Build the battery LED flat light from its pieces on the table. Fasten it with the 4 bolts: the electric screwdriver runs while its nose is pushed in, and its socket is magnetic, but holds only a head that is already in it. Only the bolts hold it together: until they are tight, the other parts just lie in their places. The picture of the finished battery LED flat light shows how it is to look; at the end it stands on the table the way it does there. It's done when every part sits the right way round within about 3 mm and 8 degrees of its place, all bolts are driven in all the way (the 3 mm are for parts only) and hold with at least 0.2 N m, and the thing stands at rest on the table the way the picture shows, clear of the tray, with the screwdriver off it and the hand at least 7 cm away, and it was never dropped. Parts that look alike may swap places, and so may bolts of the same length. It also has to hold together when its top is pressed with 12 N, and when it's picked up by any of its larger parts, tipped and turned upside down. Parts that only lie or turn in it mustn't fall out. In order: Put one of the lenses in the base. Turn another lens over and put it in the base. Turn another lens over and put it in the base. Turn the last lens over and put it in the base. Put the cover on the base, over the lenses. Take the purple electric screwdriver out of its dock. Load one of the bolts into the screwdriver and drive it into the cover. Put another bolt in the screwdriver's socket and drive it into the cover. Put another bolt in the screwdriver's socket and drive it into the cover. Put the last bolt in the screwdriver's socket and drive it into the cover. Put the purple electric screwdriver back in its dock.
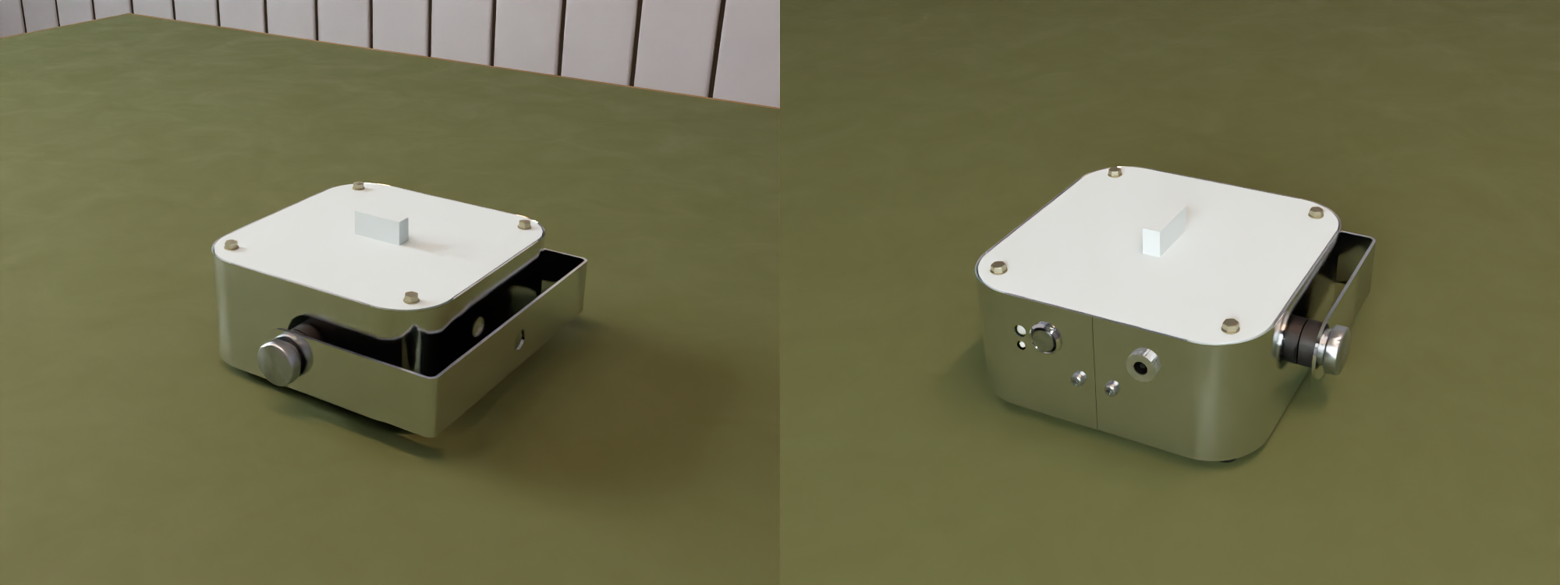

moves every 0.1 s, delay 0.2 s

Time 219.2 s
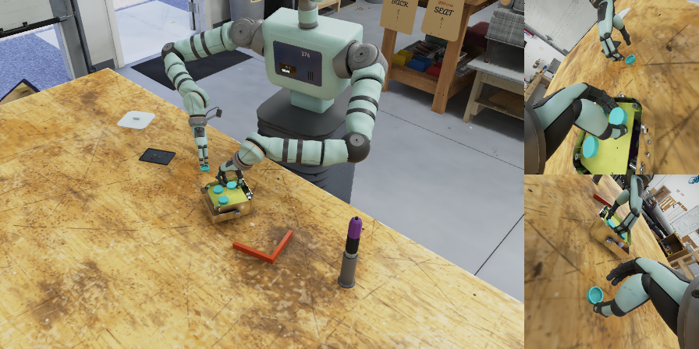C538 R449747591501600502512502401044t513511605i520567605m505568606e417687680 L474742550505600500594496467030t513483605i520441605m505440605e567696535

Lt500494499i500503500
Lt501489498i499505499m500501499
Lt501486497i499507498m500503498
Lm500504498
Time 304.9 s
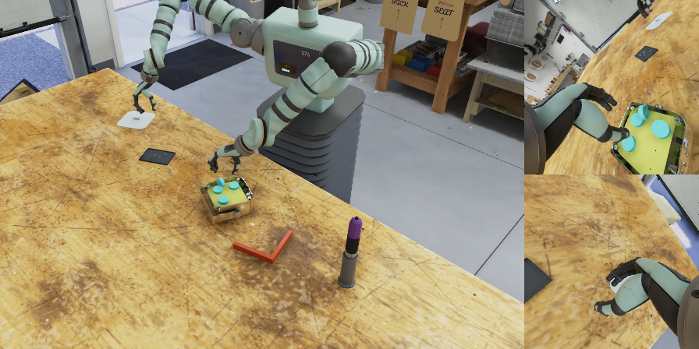C538 R392730647530593477408534518040t513513605i520566605m505566605e427634705 L470722543490599506598511484043t513489605i520433605m506433605e549630538

L496505510500521501500e487517501
Re496504502 L495505510500522502500e491523498
L495506509500522502500e490525499
L495506510500520502500
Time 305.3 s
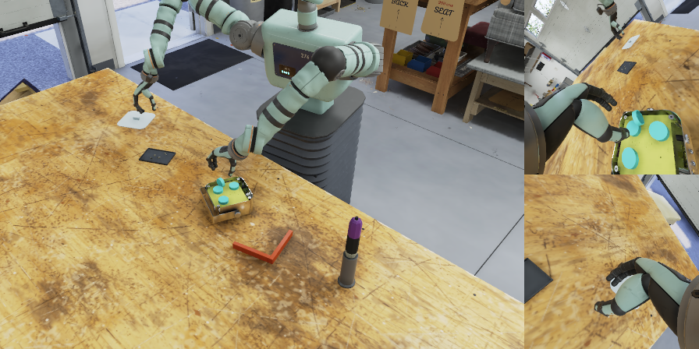C538 R392730647530593477408534518040t513513605i520566605m505566605e428633704 L468724546490599509588513455044t513489605i520433605m506433605e544635539

L497512510500517501500
L498511505500509501500e494521500
L500510502500503501500
L502505500
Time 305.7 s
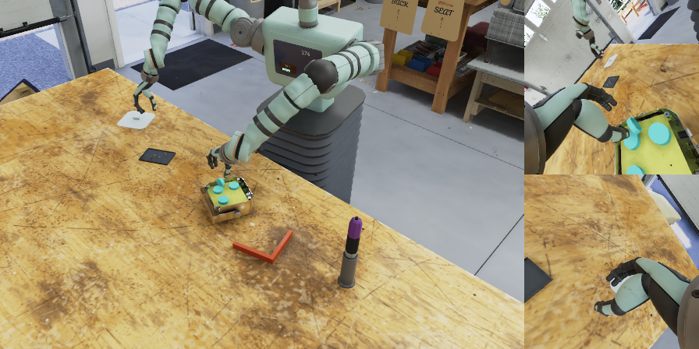C538 R392730647530593477408534518040t513513605i520566605m505566605e427634705 L466728551491599512570514430044t513489605i520433605m506433605e539644540

hold
L502498501
hold
hold
